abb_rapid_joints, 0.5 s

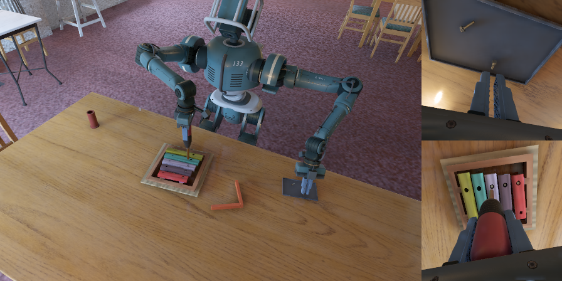R joints 109 10 -101 78 -70 88 -39, 482 -4 990, -1 -2 -100, 97 26 -1, 35. L joints 51 97 -78 112 66 -47 46, 377 505 794, 36 12 -93, -33 95 0, 8. Torso joints 333. Base. Camera 1203 427 1718, -67 -30 -67, -43 90 3
T_ROB_R: MoveAbsJ [109.4,10.3,-100.9,78.4,-70.1,87.7,-39.4], vmax, fine, tool0;
T_ROB_R: g_MoveTo 34.9;
T_ROB_L: MoveAbsJ [51.3,96.5,-78.1,111.9,66.0,-47.1,46.2], vmax, fine, tool0;
T_ROB_L: g_MoveTo 7.5;
Set_torso [333.5];
Set_base [0.0,0.0,0.0];

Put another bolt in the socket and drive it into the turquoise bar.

T_ROB_R: MoveAbsJ [109.5,10.3,-100.9,78.4,-70.0,87.8,-39.4], vmax, fine, tool0;
T_ROB_R: g_MoveTo 0.0;
T_ROB_L: MoveAbsJ [50.1,95.1,-79.2,110.7,64.4,-45.1,46.9], vmax, fine, tool0;
T_ROB_L: g_MoveTo 8.8;
